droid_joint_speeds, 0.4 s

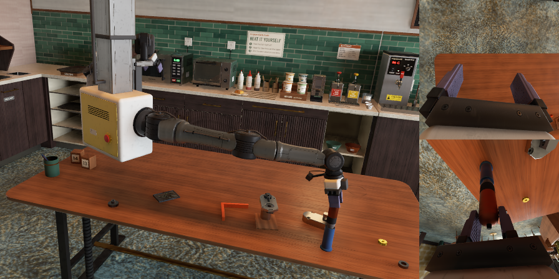R joints 86 75 -97 24 -88 72 -149, 360 -903 215, 4 -25 -97, 99 17 0, 36. L joints 113 59 -76 99 78 -100 51, 546 382 543, 56 14 -82, 26 -97 0, 94. Torso joints 320. Base. Camera -915 -1294 867, 73 60 -33, 65 -76 6

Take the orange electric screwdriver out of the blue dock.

[0.28, 0.01, 0.00, 0.00, -0.21, 0.17, -0.02, 1.00, 0.00, 0.00, 0.00, 0.00, 0.00, 0.00, 0.00, 0.00, 0.000, 0.000, 0.000, 0.000]
